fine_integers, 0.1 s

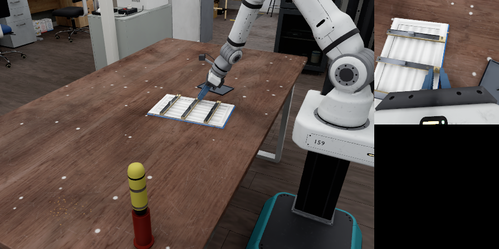R -39 -543 29, 19 -48 -86, -93 -36 0, 15. Base. Camera 1069 -33 603, -76 -40 -51, -46 89 0
-3869,-54296,2916,22850,-15631,6379,1514,0,0,0

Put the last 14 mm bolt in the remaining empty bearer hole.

-3878,-54299,3397,22841,-15625,6379,1514,0,-1,0
